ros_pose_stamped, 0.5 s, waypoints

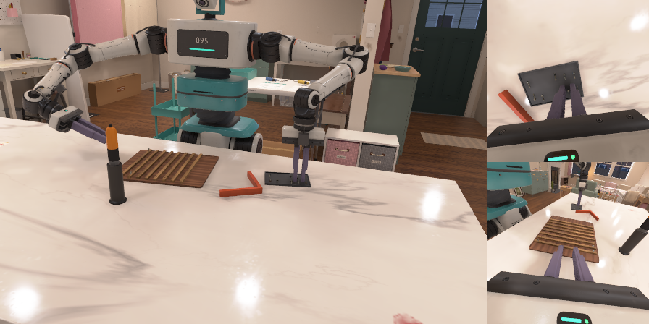R 450 -230 97, -22 87 -44, 97 24 0, 25. L 355 429 19, 3 1 -100, -19 98 0, 13. Base. Camera 1454 561 495, -89 -26 -37, -30 95 4
right_pose: {position: {x: 0.4504, y: -0.2305, z: 0.0970}, orientation: {x: -0.523, y: -0.668, z: -0.326, w: 0.417}}
right_gripper: {position: 0.0245}
left_pose: {position: {x: 0.3551, y: 0.4294, z: 0.0187}, orientation: {x: -0.094, y: 0.995, z: 0.003, w: 0.017}}
left_gripper: {position: 0.0130}
base: {forward: 0.0000, left: 0.0000, turn_left: 0.000}

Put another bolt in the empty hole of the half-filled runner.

right_pose: {position: {x: 0.4503, y: -0.2305, z: 0.0970}, orientation: {x: -0.523, y: -0.668, z: -0.326, w: 0.417}}
left_pose: {position: {x: 0.3551, y: 0.4294, z: 0.0147}, orientation: {x: -0.095, y: 0.995, z: 0.003, w: 0.017}}
